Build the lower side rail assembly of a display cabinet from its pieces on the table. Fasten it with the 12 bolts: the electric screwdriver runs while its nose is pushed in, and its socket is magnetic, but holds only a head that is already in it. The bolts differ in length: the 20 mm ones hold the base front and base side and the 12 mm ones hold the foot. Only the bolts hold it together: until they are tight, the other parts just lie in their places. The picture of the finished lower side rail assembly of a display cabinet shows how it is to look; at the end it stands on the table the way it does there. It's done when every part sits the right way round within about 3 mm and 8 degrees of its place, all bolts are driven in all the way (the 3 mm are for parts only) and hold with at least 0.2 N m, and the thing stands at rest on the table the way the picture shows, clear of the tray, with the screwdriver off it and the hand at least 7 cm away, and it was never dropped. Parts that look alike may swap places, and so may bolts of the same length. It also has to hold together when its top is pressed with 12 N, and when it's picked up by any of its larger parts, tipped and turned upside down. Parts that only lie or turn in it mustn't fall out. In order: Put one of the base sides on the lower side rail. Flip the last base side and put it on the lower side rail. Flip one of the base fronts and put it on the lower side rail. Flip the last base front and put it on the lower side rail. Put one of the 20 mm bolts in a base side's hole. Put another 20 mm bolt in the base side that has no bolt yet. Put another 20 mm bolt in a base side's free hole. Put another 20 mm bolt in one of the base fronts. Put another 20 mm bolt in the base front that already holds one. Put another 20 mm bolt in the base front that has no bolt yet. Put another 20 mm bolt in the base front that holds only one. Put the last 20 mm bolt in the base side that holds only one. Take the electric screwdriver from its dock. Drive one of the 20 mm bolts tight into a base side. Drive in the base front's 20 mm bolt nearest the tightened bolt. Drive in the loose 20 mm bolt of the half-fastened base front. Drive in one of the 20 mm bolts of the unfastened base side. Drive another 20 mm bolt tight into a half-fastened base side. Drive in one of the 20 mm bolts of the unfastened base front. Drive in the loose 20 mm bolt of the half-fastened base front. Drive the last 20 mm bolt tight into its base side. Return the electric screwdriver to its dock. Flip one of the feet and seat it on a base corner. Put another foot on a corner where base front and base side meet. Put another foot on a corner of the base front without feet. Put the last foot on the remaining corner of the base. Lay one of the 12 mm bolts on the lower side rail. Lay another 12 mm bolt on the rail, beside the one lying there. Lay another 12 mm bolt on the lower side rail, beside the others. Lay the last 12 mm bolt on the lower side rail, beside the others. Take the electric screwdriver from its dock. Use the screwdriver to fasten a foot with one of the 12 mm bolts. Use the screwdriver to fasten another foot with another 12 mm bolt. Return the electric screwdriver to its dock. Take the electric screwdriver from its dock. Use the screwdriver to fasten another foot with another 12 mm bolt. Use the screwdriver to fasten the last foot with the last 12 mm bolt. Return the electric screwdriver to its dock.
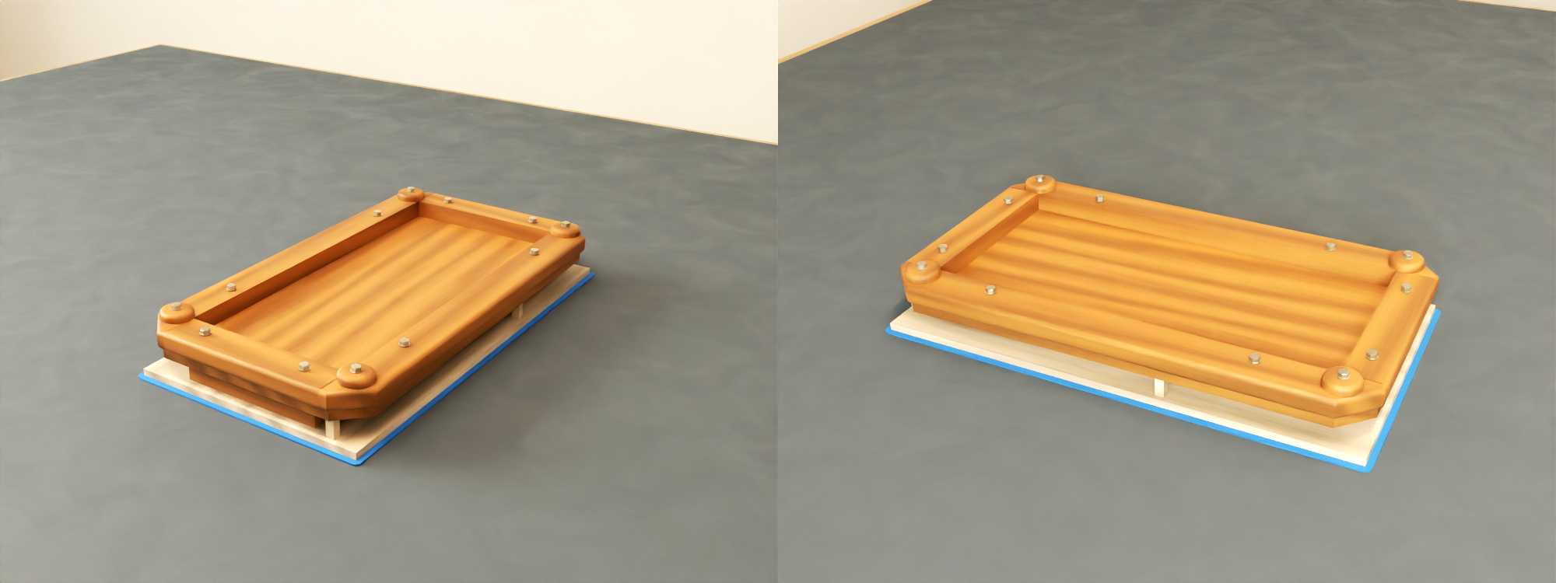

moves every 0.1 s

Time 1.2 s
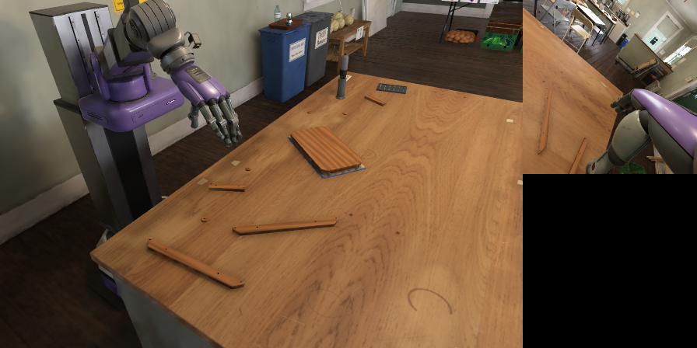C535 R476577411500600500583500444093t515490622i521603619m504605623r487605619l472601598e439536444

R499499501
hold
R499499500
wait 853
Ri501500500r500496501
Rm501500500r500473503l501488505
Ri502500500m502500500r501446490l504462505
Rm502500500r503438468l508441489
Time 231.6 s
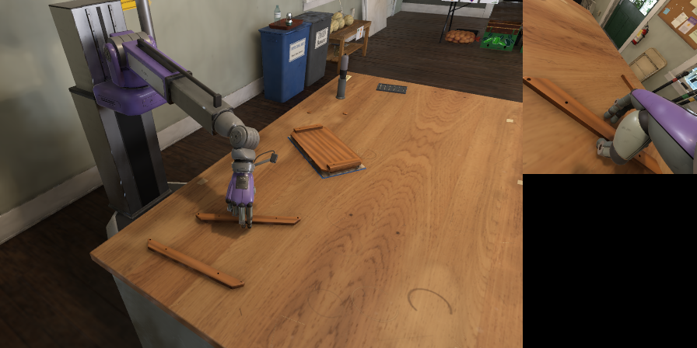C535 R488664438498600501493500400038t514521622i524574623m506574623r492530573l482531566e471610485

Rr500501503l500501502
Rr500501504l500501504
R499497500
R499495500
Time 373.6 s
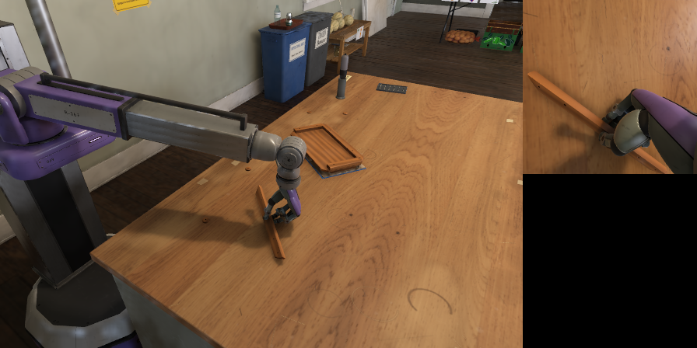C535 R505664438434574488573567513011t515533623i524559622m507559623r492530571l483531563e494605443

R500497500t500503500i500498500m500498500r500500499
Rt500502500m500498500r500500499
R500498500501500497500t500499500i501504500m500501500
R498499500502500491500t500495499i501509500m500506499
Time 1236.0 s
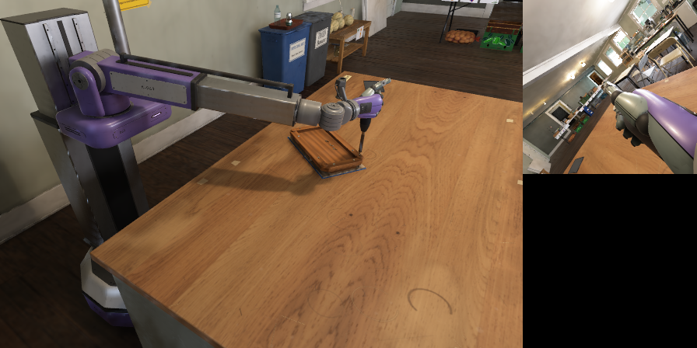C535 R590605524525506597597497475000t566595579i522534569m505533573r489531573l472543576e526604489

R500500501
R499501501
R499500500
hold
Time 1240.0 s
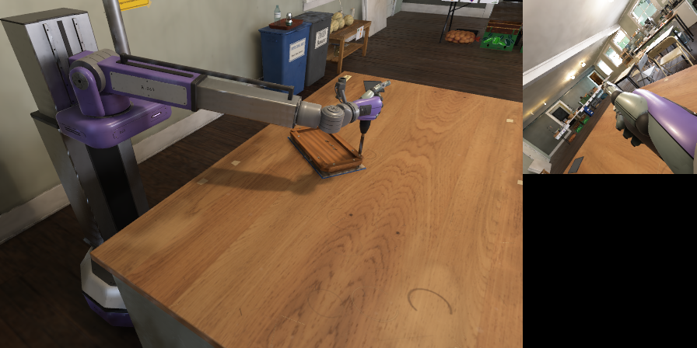C535 R590607525525505597597497475000t566595579i522534569m505533573r489531573l472543576e527606489

hold
hold
hold
hold
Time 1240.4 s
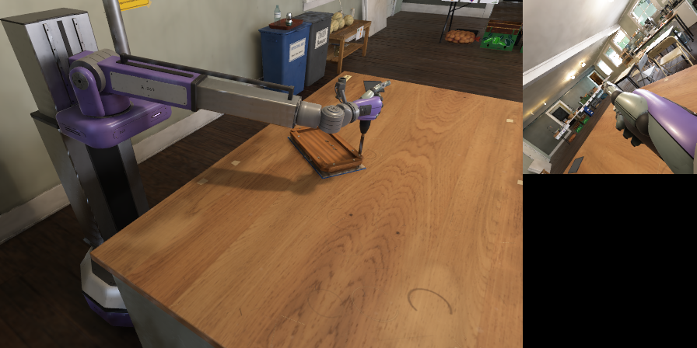C535 R590607525525505597597497475000t566595579i522534569m505533573r489531573l472543576e527606489

hold
hold
hold
hold
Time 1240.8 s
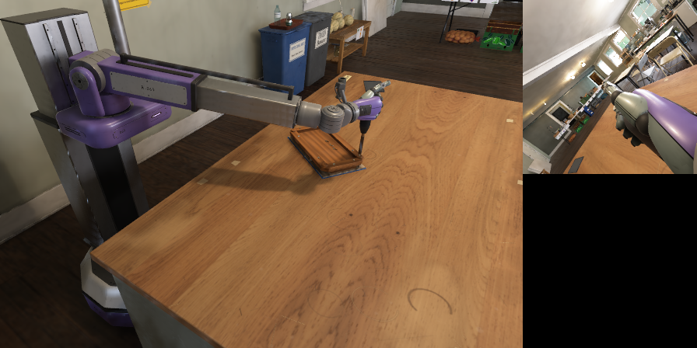C535 R590607525525505597597497475000t566595579i522534569m505533573r489531573l472543576e527606489

hold
hold
hold
hold
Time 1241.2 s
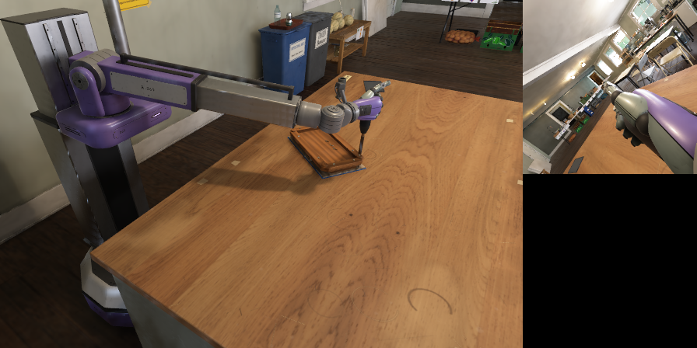C535 R590607525525505597597497475000t566595579i522534569m505533573r489531573l472543576e527606489

hold
hold
hold
R499498499
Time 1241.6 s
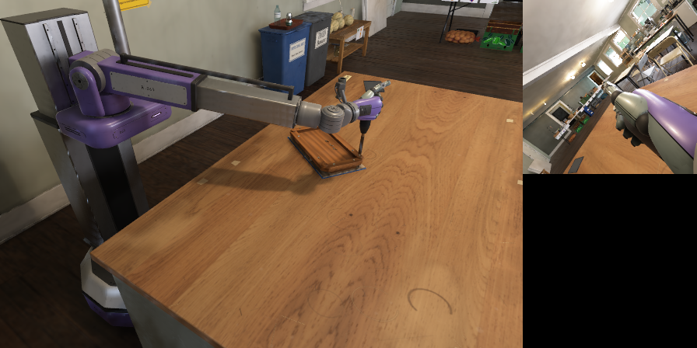C535 R590607525525505597597497475000t566595579i522534569m505533573r489531573l472543576e527606489

R500498498
R500498497500500499500
R499498498
hold
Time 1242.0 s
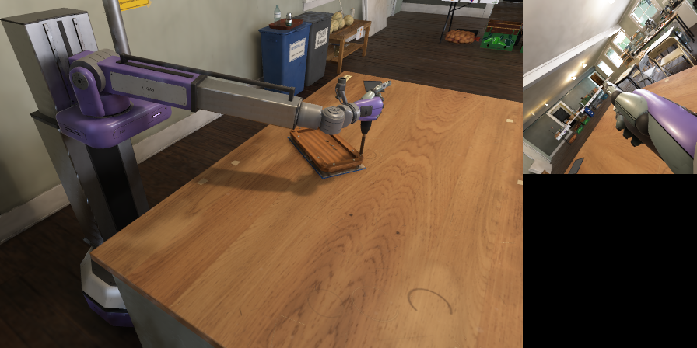C535 R591607524525504597597496475000t566595579i522534569m505533573r489531573l472543576e527606489

hold
hold
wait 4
R498499499
R498500499
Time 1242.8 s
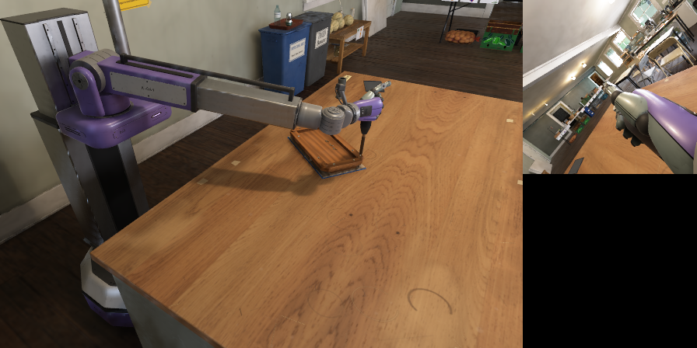C535 R591608524525504597597496475000t566595579i522534569m505533573r489531573l472543576e527606489

hold
R499499500
R499499500
R499499501
R499499501
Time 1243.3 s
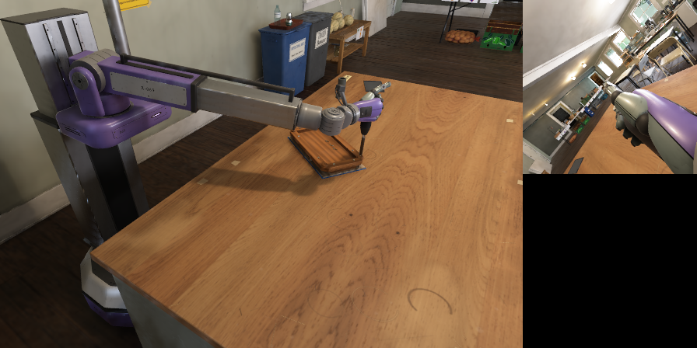C535 R591608524525504597597496475000t566595579i522534569m505533573r489531573l472543576e527607489

hold
R498499500
hold
hold
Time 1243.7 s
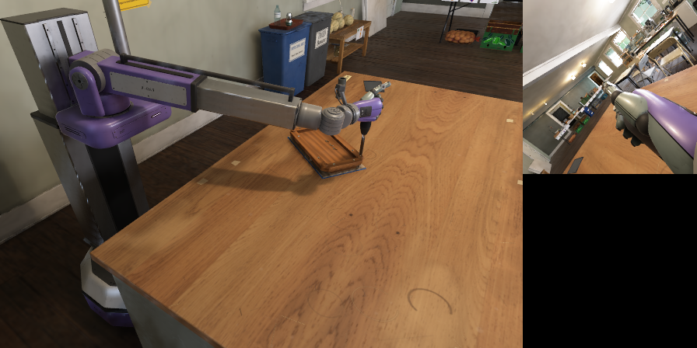C535 R591608524525505597597496475000t566595579i522534569m505533573r489531573l472543576e527607489

R498499499
hold
R498498499
R499498499
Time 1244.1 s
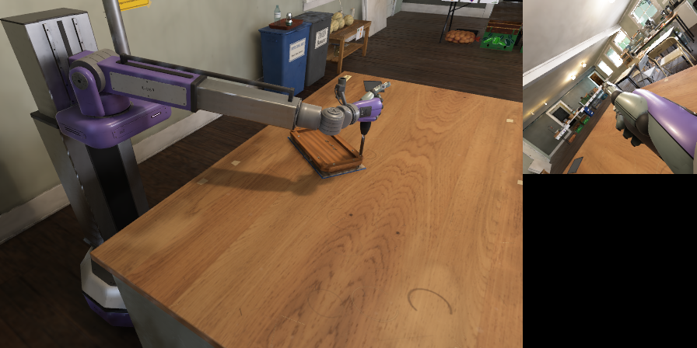C535 R590608524525505597597496475000t566595579i522534569m505533573r489531573l472543576e527607489

R499498498
R499498499
R500498499
R500498500
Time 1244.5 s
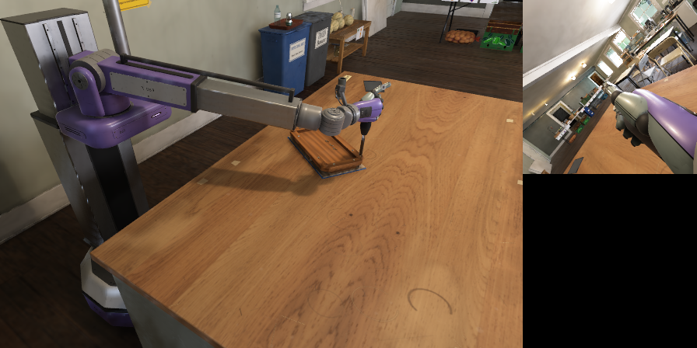C535 R591608524525505597597496475000t566595579i522534569m505533573r489531573l472543576e527607488

hold
R499498501
R499499501
hold
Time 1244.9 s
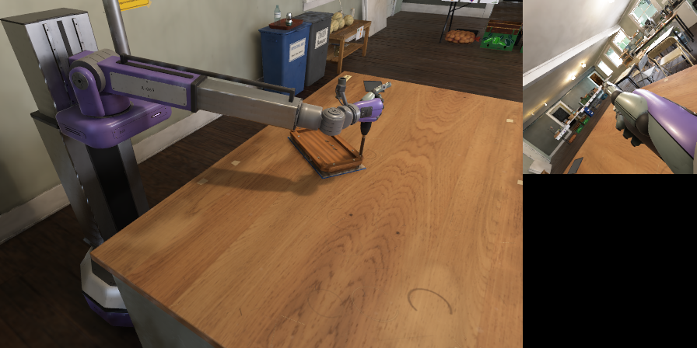C535 R591608524525505597597497475000t566595579i522534569m505533573r489531573l472543576e527607489

R498498501i500500495
R497498501
hold
R497499500
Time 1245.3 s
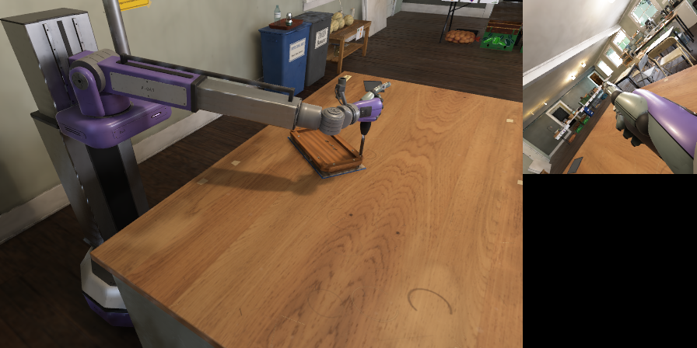C535 R591608524525505597597496475000t566595579i522534569m505533573r489531573l472543576e527607489

R497499499
hold
R499498498
hold
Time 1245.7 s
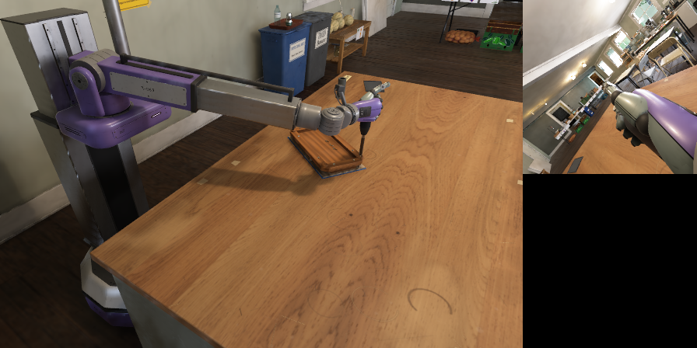C535 R590608524525505597597496475000t566595579i522534569m505533573r489531573l472543576e527607489

R500499498
hold
R500498499
R500498500
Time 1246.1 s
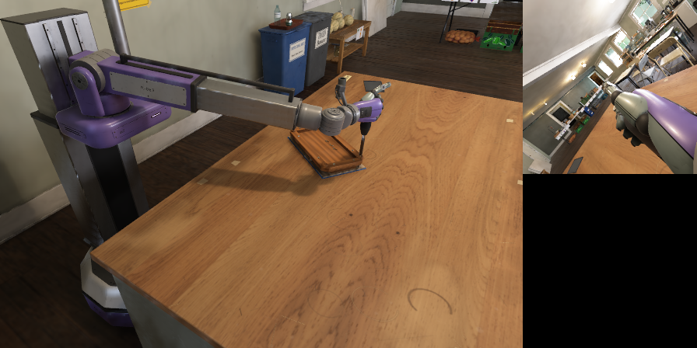C535 R591608524525505597597497475000t566595579i522534569m505533573r489531573l472543576e527607488

R501498500
R500499501
R499498502
R498498502r500500495
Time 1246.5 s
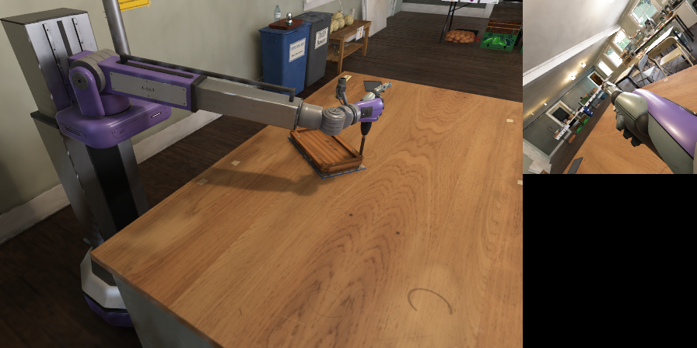C535 R591608524525505597597497475000t566595579i522534569m505533573r489531573l472543576e528607489

R497498502
hold
R496498500
hold
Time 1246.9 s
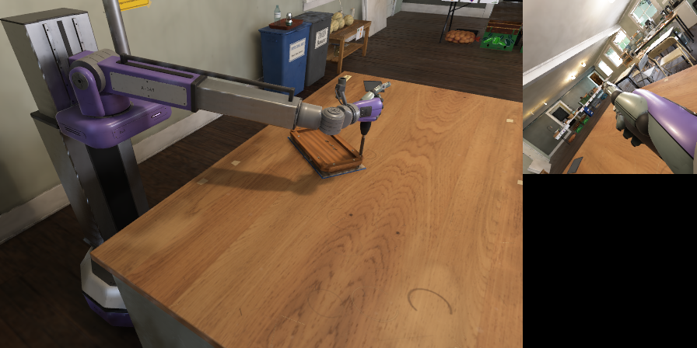C535 R591608524525505597597496475000t566595579i522534569m505533573r489531573l472543576e527607489

R497499499
R497499499
hold
hold
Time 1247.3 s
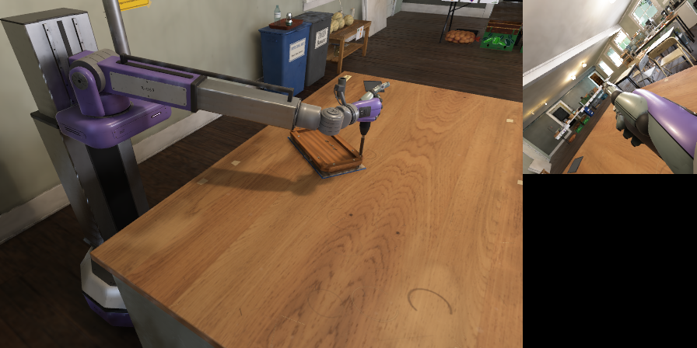C535 R590608524525505597597496476000t566595579i522534569m505533573r489531573l472543576e526607489

hold
hold
hold
hold
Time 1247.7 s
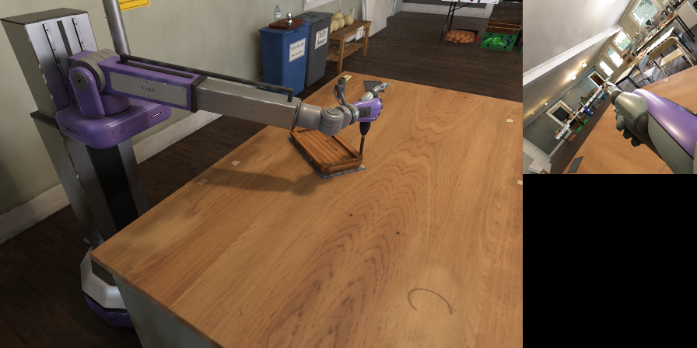C535 R590608524525505597597496476000t566595579i522534569m505533573r489531573l472543576e527607489

R500499499
R501499499
R501499499
R501499499
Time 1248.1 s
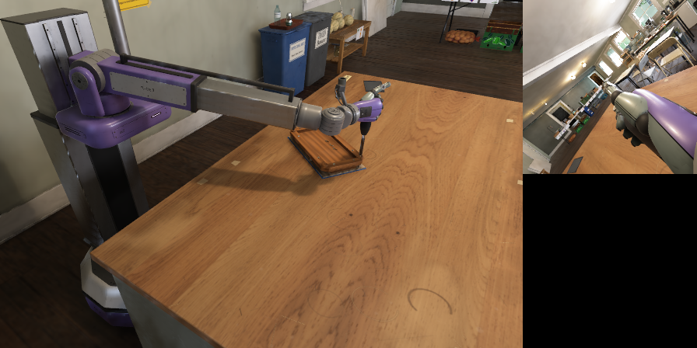C535 R591608524525505597597496476000t566595579i522534569m505533573r489531573l472543576e527607489

R501499499
hold
hold
hold
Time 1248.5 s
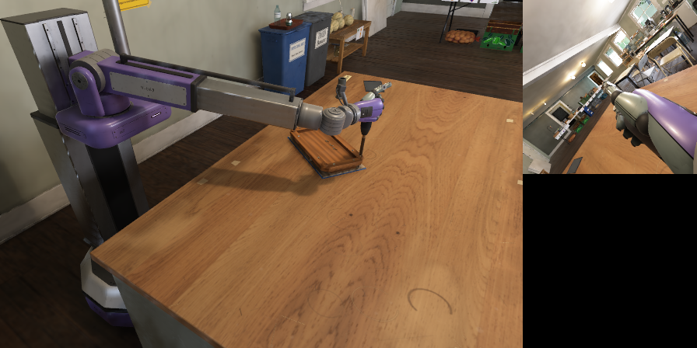C535 R591608524525505597597497475000t566595579i522534569m505533573r489531573l472543576e528607489

hold
hold
hold
hold
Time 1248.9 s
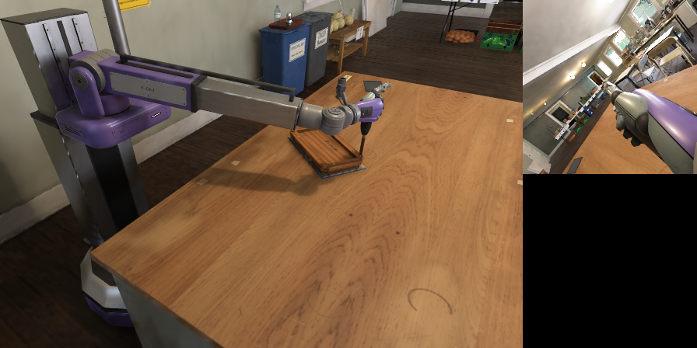C535 R591608524525505597597497475000t566595579i522534569m505533573r489531573l472543576e528607489

hold
R497499500
R497500500
R498501500
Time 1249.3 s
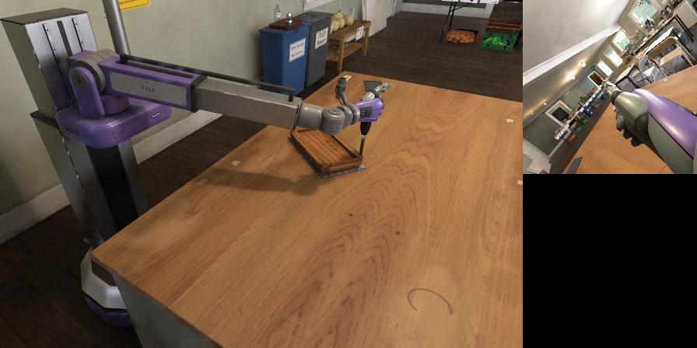C535 R591608524525505597597497475000t566595579i522534569m505533573r489531573l472543576e527607489

R499501500
R499501501
hold
hold
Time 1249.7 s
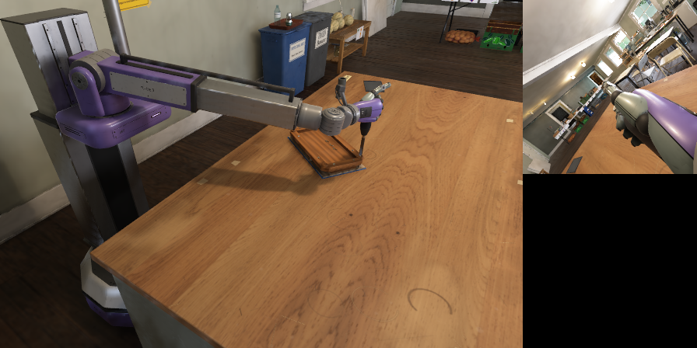C535 R591609524525506597597497475000t566595579i522534569m505533573r489531573l472543576e527607489

hold
hold
hold
hold
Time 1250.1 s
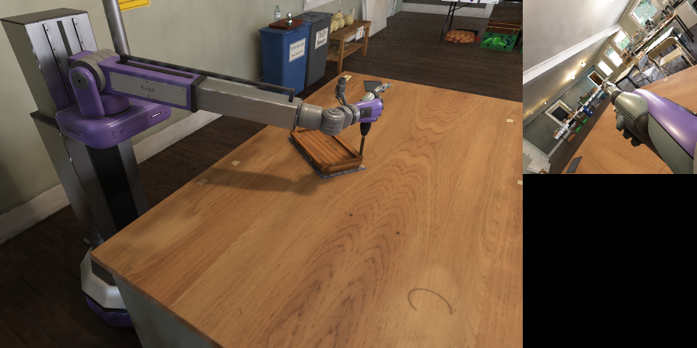C535 R591609524525506597597497475000t566595579i522534569m505533573r489531573l472543576e527607489

R498501499
hold
R499500500
hold
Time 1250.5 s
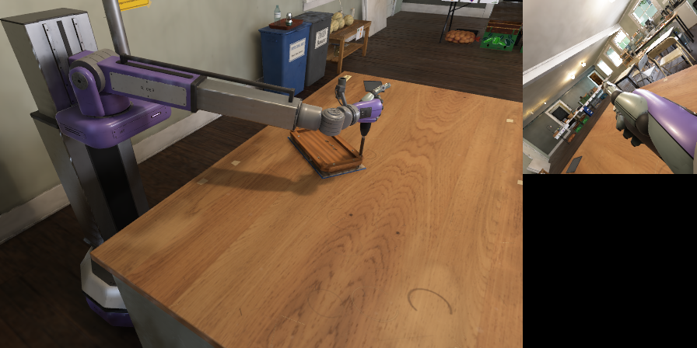C535 R591609524525506597597496475000t566595579i522534569m505533573r489531573l472543576e527607489

hold
hold
R498500499
hold
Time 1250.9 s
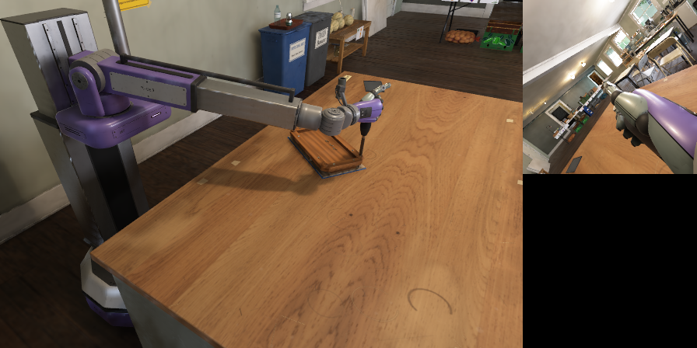C535 R591609524525506597597496475000t566595579i522534569m505533573r489531573l472543576e527607489

hold
R499501500
hold
R499500500
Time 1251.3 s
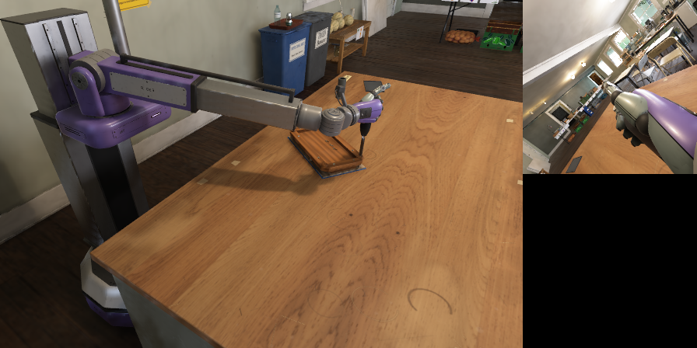C535 R591610524525506597597496475000t566595579i522534569m505533573r489531573l472543576e527608489

hold
hold
hold
hold
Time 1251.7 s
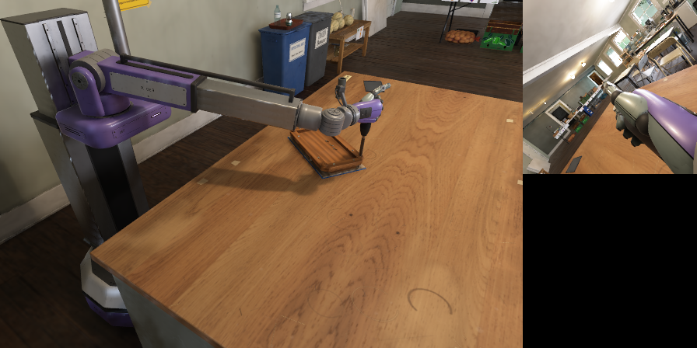C535 R591610524525506597597496475000t566595579i522534569m505533573r489531573l472543576e527608489

hold
hold
hold
hold
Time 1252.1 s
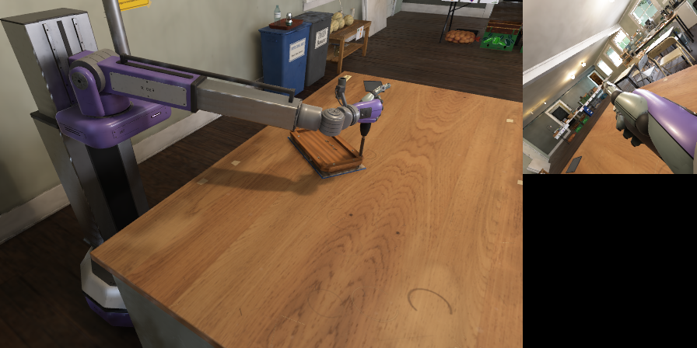C535 R591610524525506597597496475000t566595579i522534569m505533573r489531573l472543576e527608489

hold
R499501500
hold
hold
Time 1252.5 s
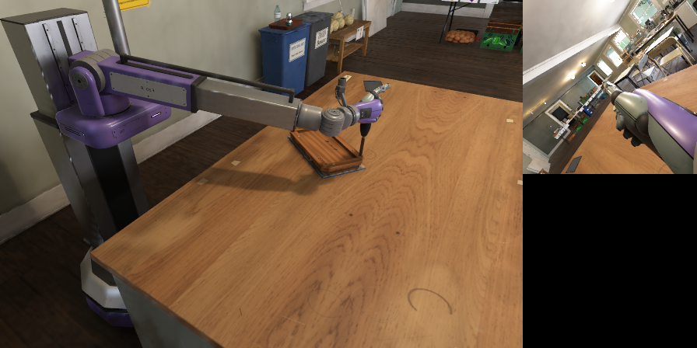C535 R591610524525506597597496475000t566595579i522534569m505533573r489531573l472543576e527608489

hold
hold
hold
R499501499
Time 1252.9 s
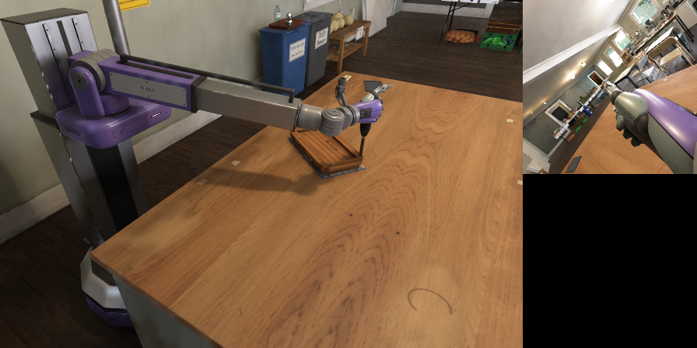C535 R591610524525506597597496475000t566595579i522534569m505533573r489531573l472543576e527608489

hold
hold
hold
hold
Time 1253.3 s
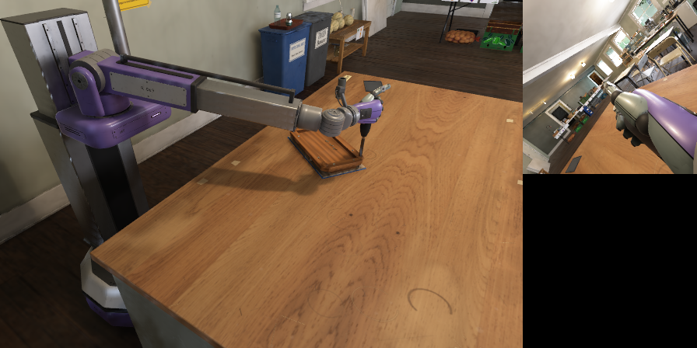C535 R591610524525506597597497475000t566595579i522534569m505533573r489531573l472543576e528608489

hold
R498501500
hold
hold
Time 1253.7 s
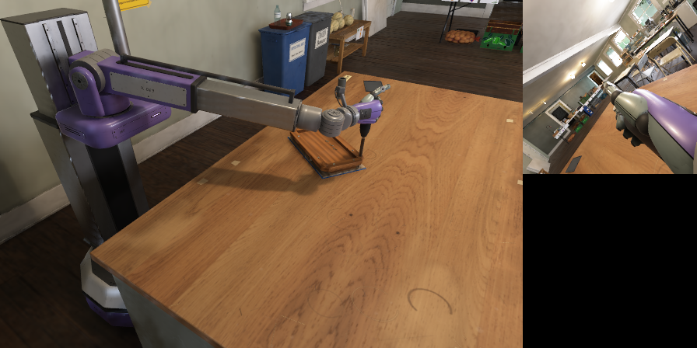C535 R591610524525506597597496475000t566595579i522534569m505533573r489531573l472543576e527608489

hold
hold
Ri500500495m500500494r500500495
R499501499l500499498
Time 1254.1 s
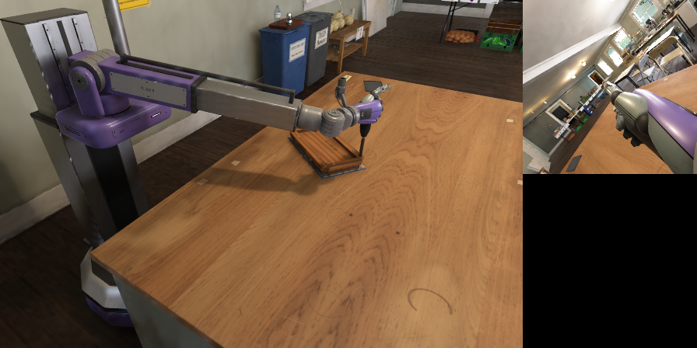C535 R591610524524506597597496476000t566595579i522534568m505533572r489531573l472543576e528608489

hold
hold
hold
hold
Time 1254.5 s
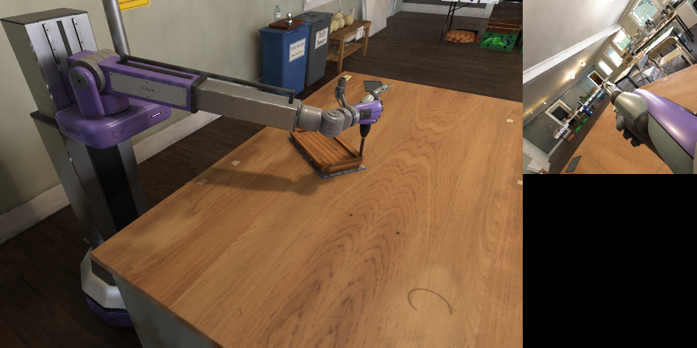C535 R591611524525506597597496476000t566595579i522533568m505533572r489531573l472543576e527609489

hold
hold
hold
hold
